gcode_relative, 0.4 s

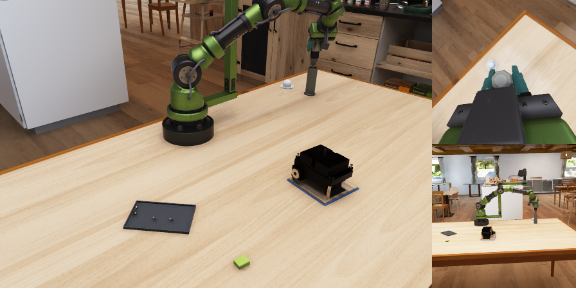R 32 621 196, -54 40 -74, 60 80 0, 35. Camera 875 -647 553, -66 58 -48, 66 75 0

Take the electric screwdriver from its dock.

G91 G1 X-0.2 Y-1.6 Z72.0 A0.0 B0.0 C0.0 S0.4
